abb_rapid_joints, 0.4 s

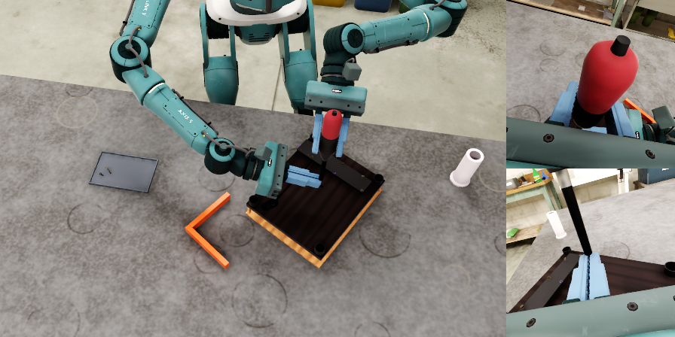R joints 81 22 -96 63 -9 33 -92, 625 48 892, 24 94 -22, 97 -25 -1, 2. L joints 93 29 -78 94 -134 65 55, 642 54 1033, 83 -24 -50, -28 -96 -1, 34. Torso joints 271. Base. Camera 1181 -144 1830, -54 6 -84, 10 100 0
T_ROB_R: MoveAbsJ [81.4,22.2,-95.8,62.7,-8.6,33.2,-91.7], vmax, fine, tool0;
T_ROB_R: g_MoveTo 1.6;
T_ROB_L: MoveAbsJ [93.2,28.6,-77.7,93.8,-133.7,64.5,54.8], vmax, fine, tool0;
T_ROB_L: g_MoveTo 33.9;
Set_torso [270.8];
Set_base [0.0,0.0,0.0];

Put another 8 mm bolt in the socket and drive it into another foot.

T_ROB_R: MoveAbsJ [72.1,21.0,-84.8,59.7,-5.1,36.5,-102.3], vmax, fine, tool0;
T_ROB_R: g_MoveTo 0.0;
T_ROB_L: MoveAbsJ [93.0,28.6,-77.8,93.7,-133.5,64.3,54.7], vmax, fine, tool0;
T_ROB_L: g_MoveTo 10.0;
Set_base [-0.1,0.0,0.0];
